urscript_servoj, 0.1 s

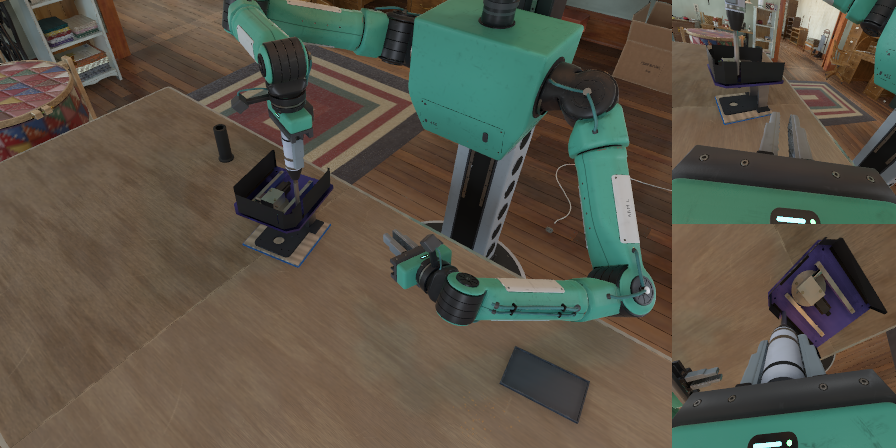R joints 109 37 -92 101 -73 96 84, 566 -152 297, 0 1 -100, -34 -94 -1, 36. L joints 41 37 -40 97 129 -76 110, 523 80 176, -34 -93 -16, -94 34 0, 12. Torso joints 554. Base. Camera 1095 444 883, -52 -48 -70, -66 75 -2
servoj([1.8960, 0.6487, -1.6008, 1.7542, -1.2806, 1.6758, 1.4671]) # right
rq_move(171) # right
servoj([0.7157, 0.6412, -0.6955, 1.7014, 2.2466, -1.3269, 1.9184]) # left
rq_move(228) # left
set_torso([0.554])
set_base([0.000, 0.000, 0.0000])

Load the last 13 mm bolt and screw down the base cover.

servoj([1.8961, 0.6439, -1.5999, 1.7565, -1.2799, 1.6743, 1.4751]) # right
rq_move(194) # right
set_base([0.000, 0.000, 0.0001])
